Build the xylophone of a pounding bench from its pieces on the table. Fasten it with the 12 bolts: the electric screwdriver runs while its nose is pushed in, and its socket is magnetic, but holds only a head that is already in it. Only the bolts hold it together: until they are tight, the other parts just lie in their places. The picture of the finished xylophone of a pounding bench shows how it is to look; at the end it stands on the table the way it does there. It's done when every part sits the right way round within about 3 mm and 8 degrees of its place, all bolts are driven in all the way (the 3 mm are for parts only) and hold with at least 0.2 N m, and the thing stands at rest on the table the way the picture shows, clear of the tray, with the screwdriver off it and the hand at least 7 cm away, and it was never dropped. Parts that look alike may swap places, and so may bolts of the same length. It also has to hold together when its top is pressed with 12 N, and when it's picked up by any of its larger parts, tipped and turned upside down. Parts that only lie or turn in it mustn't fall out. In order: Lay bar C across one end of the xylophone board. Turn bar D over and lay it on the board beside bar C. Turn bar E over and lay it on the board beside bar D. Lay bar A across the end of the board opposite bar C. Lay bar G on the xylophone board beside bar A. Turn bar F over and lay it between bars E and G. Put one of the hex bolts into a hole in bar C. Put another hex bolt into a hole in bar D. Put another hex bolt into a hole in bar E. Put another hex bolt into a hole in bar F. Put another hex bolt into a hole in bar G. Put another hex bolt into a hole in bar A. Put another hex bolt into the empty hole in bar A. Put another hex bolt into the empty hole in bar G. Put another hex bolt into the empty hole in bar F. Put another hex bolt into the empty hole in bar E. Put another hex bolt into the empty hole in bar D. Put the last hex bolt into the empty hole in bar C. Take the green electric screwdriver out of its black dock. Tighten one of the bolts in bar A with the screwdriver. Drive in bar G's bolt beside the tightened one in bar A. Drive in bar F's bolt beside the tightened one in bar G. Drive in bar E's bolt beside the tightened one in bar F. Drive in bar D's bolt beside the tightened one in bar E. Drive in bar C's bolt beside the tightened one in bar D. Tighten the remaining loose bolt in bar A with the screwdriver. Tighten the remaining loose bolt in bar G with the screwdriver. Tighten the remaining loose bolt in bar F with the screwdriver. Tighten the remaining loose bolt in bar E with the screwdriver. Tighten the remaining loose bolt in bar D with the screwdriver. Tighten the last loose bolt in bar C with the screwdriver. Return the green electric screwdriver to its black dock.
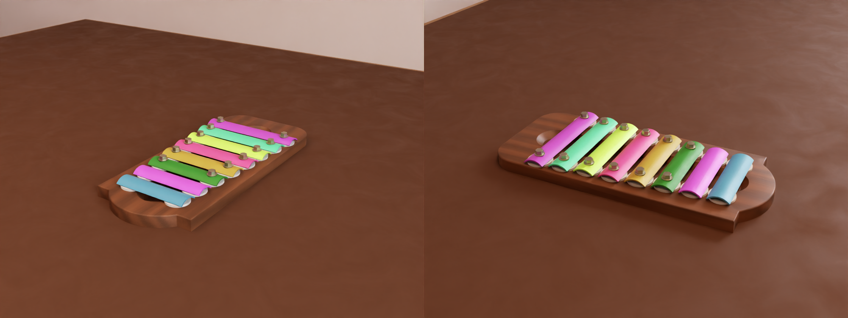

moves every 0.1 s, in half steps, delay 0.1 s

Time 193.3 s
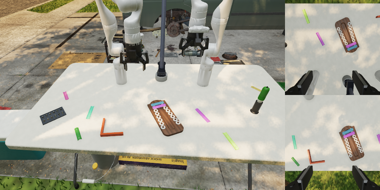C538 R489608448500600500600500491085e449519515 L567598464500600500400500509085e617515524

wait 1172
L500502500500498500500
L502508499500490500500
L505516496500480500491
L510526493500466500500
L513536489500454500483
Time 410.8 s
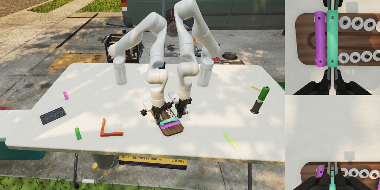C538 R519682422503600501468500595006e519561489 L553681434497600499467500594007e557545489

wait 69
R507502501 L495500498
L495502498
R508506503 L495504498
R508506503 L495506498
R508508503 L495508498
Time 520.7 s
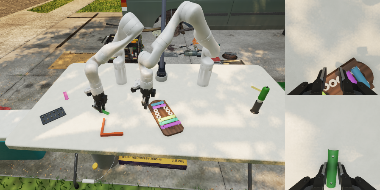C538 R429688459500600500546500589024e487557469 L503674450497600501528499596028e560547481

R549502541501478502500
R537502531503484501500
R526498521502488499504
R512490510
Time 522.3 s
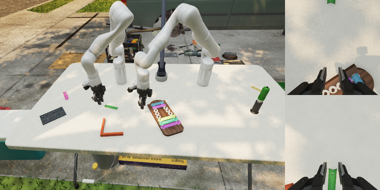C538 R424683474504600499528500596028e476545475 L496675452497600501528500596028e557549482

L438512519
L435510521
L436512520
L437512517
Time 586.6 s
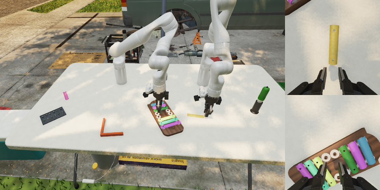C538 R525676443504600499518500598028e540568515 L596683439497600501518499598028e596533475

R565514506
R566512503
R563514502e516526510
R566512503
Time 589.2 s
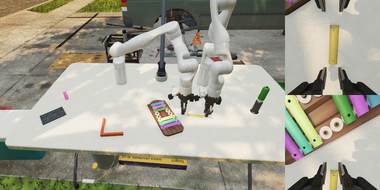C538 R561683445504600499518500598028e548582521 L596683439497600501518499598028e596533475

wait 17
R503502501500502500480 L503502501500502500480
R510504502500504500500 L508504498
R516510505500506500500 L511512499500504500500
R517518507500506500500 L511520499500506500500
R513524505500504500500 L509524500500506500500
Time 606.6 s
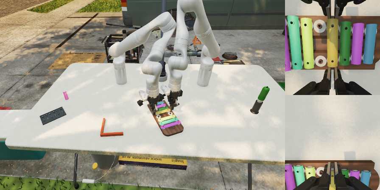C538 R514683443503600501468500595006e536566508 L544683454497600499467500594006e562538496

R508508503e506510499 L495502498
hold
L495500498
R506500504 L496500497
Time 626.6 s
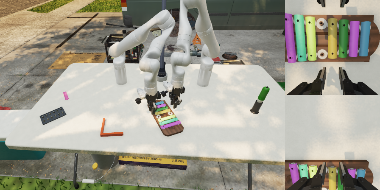C538 R511678442504600501467500595030e534563508 L547678455497600499467500594030e566534499

R468472511500488500500e484474503 L524482508
R440476523500482500500 L537484513
R418480529500476500500 L547490515
R408480534500472500500 L547496515
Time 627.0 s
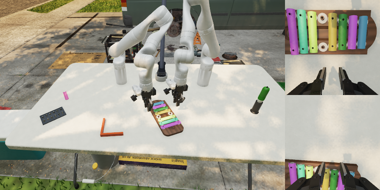C538 R503673446504600501458500591035e530558509 L553674457496600499467500594030e570531501

R404486536501470502500e432438489 L540500514
R402490537501470502500 L527500509
R404494536501470502500e422442487
R407496537499472503503e413442487
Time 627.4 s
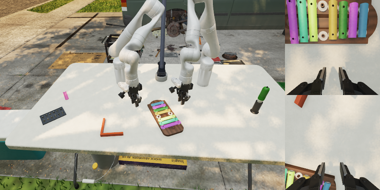C538 R483670453503600502439500580035e517546506 L560674459496600499467500594030e575528501

R406498535498472501500e398440488 L500498500
R404498536498470501504e387442489
R405498533499470503500 L500500500
R408498534501470502500e412466492
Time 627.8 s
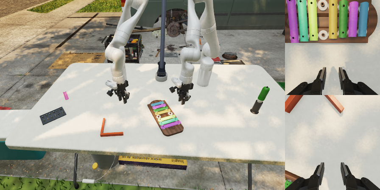C538 R463670461503600502424501565039e495533503 L560674459496600499467500594030e576528501

R408498534501472502500e400468496
R405498533498472501500e390468503
R408498534498472501500e394474507
R409498533498472501504e399478512
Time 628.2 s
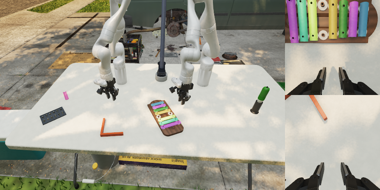C538 R443669468501600502412501547039e475526502 L560674459497600499467500594030e575528501

R414500533501474502500e414486511
R413500532501476502500
R415500531500476500500
R416500533500474500500
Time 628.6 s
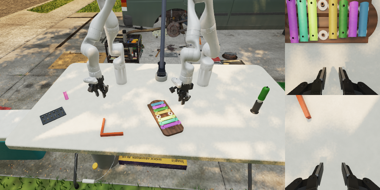C538 R425669475501600502404500529043e456523504 L560674459497600499467500594030e575528501

R417502532498474501500
R417500532498474501500
R415500531500474500500
R413500532501474502500
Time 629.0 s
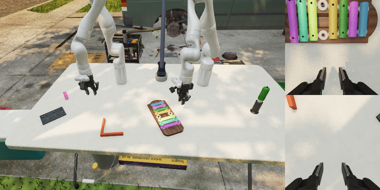C538 R410669480500600501401500512043e444523505 L560674459497600499467500594030e575528501

R414502533501474502500
R411502532500474500500
R408506534500472500500
R408508534498472501500e435516503
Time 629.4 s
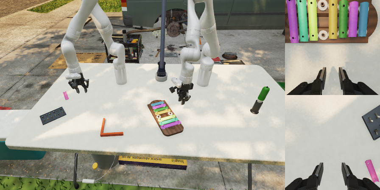C538 R391670487500600501400500493043e432525506 L560674459496600499467500594030e575528501

R408510534498472501500
R405514538500470500500
R403520539500470500500
R409524536499472498500
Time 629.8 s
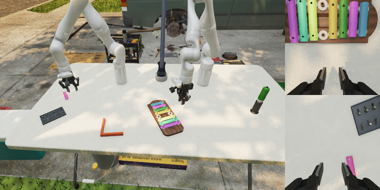C538 R372672495500600500404500471043e417529507 L560674459497600499467500594030e575528501

R417522532497474499500
R428520526498478501500
R447516519501484502500
R470510511500490500500
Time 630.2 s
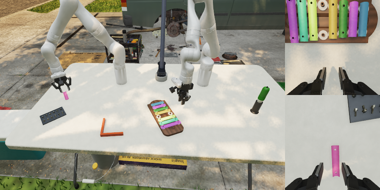C538 R353677502500600500412500452043e402535511 L560674459497600499467500594030e575528501

R487504504
hold
hold
hold
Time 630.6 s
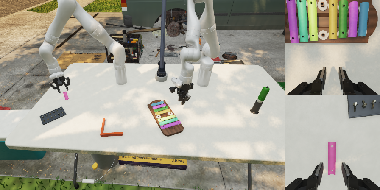C538 R350678503500600500414500450043e398537512 L560674459497600499467500594030e575528501

R500498500
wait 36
R500502500500500500476
R501510502
R504522505
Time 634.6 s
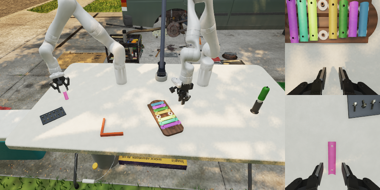C538 R350678503500600500414500450043e398537512 L560674459497600499467500594030e575528501

R506534508
R506540508
R506534508
R504524503e489512492
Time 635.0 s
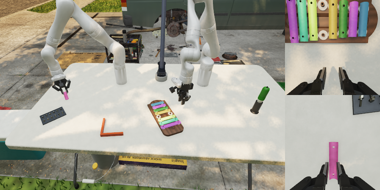C538 R351684504500600500413500450019e395539512 L560674459497600499467500594030e575528501

R498514501
R502512499
hold
hold
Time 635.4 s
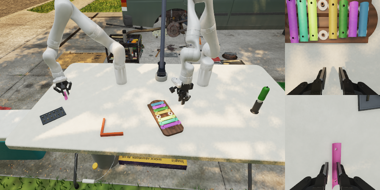C538 R351688504500600500414500450019e393541510 L560674459497600499467500594030e575528501

hold
hold
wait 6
R500502500
R499500498
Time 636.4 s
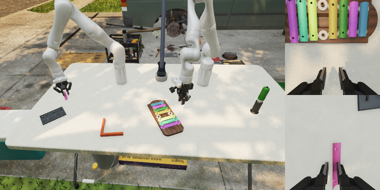C538 R351688504500600500413500450019e393541510 L560674459497600499467500594030e575528501

R496498497
R492498497
R488498495502500499500
R488500495
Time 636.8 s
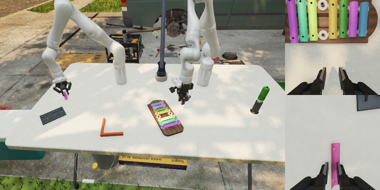C538 R351688504500600500414500450019e393541510 L560674459497600499467500594030e575528501

R489500492503500496500
R488502495504500494500
R492504493
R494504496501500497500
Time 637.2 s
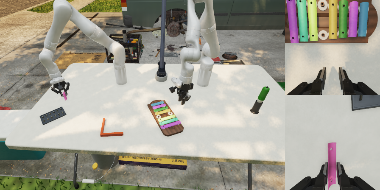C538 R348687503503600502414503450019e391544508 L560674459497600499467500594030e575528501

R496502497
hold
hold
R500502500502500499488
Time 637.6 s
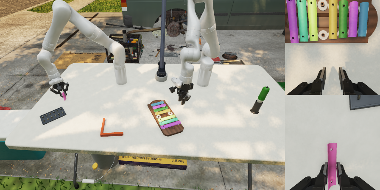C538 R347688502504600502414504450019e390545507 L560674459497600499467500594030e575528501

hold
hold
hold
R505508502499500498497
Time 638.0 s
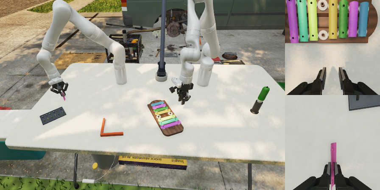C538 R347687502504600502414505450005e391545507 L560674459497600499467500594030e575528501

hold
hold
hold
hold
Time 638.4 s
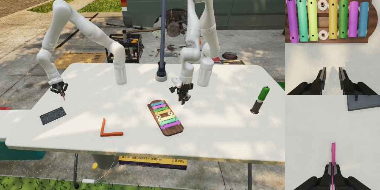C538 R346687502503600502414504450003e391544507 L560674459497600499467500594030e575528501

hold
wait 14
R505508502504500494500
R504508500511500481500e471530492
R502506499515500472500e453546494
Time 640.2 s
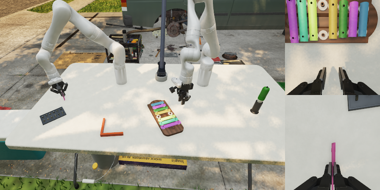C538 R347687502506600504414507450002e390545507 L560674459497600499467500594030e575528501

R500506500516500470500e445554498
R500504500516500470500e443560501
R500504500516500470500
R500502500517500471500
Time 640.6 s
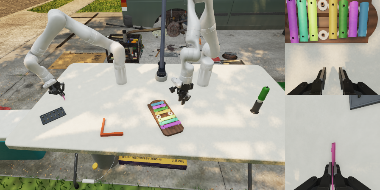C538 R346687501527595516418531452002e380555506 L560674459497600499467500594030e575528501

R500500500514500475506
R500500500508500485500
R498500501
hold
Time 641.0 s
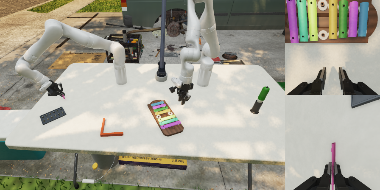C538 R346687501540589523424547455013e373567503 L560674459497600499467500594030e575528501

hold
R495500498
R490500494
R485500492
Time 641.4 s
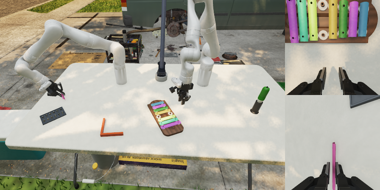C538 R346687501540589523424547455012e372568503 L560674459497600499467500594030e575528501

R481500489
R481500489
R481498489498500501504
R484496490498500505500
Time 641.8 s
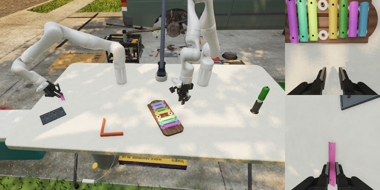C538 R342687499540589523423546455012e371571502 L560674459497600499467500594030e575528501

R486490494495500512518
R493482495487500520500
R497478499486500525500
R505480502486500525503
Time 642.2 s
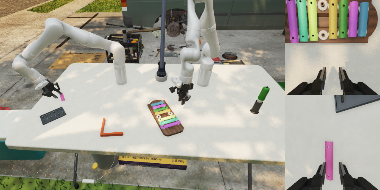C538 R340685498534592519420539454030e373566504 L560674459497600499467500594030e575528501

R511482504486500522511
R513482509486500525500
R515480508485500528500
R518480509485500528503
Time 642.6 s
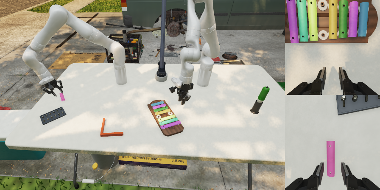C538 R342681499514599508415516450041e383550509 L560674459497600499467500594030e575528501

R515482508486500522500
R510486506490500516500
hold
hold
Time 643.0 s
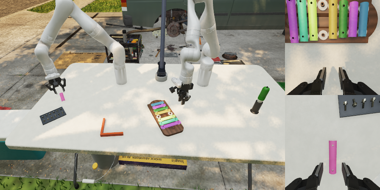C538 R344678500500600500414500450044e393539516 L560674459497600499467500594030e575528501

hold
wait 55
R500502500500500500480
R500512500
R500524500
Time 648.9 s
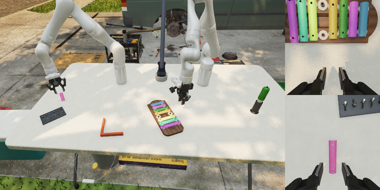C538 R344678500500600500414500450044e393538517 L560674459497600499467500594030e575528501

R500538500
R498546501
R501542502
R500528500
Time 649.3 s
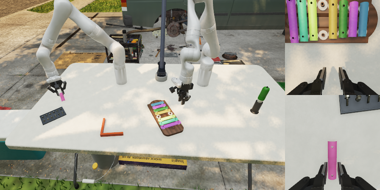C538 R344685500500600500414500450024e389542515 L560674459497600499467500594030e575528501

R499512498
hold
hold
hold
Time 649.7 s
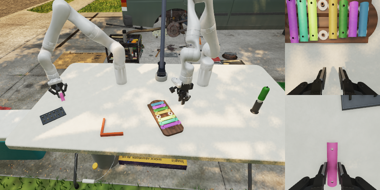C538 R344688500500600500414500450024e387544514 L560674459497600499467500594030e575528501

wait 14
R504504500500502500500
R513502498500506500500
R523502493500510500500
R541502484500516500500
R556500477500522500500
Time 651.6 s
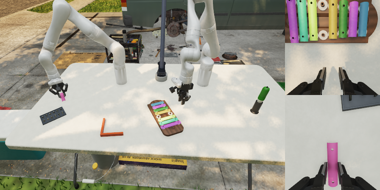C538 R345688500500600500412500452024e388543514 L560674459497600499467500594030e575528501

R571500476500528500500
R577500475500534500500
R578500473500534500500
R577500471500534500500
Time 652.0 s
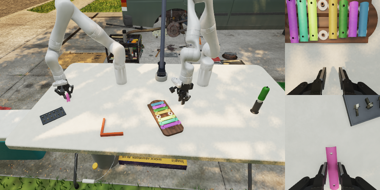C538 R359688495500600500404500472024e396540508 L560674459497600499467500594030e575528501

R578500473500534500500
R577500471500534500500
R576500474500534500500
R575500472500534500500
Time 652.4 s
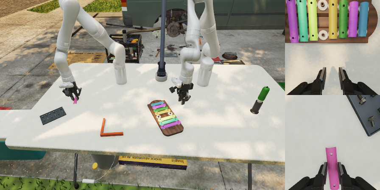C538 R373688490500600500400500493024e406537501 L560674459497600499467500594030e575528501

R576500474500534500500
R577500471499532498500
R575500472500532500500
R576502469500534500500
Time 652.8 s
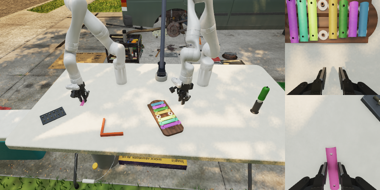C538 R391688484500600500402500521024e417535495 L560674459497600499467500594030e575528501

R579502470500534500500
R575502472500532500500
R576502469502528499500
R574500464499526498500e574504473
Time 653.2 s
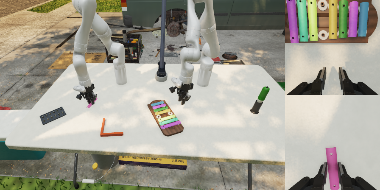C538 R407688478499600500410499544024e431534489 L560674459497600499467500594030e575528501

R571500458499522498500
R568500458500520500500
R567500456500520500500
R568502458500520500500
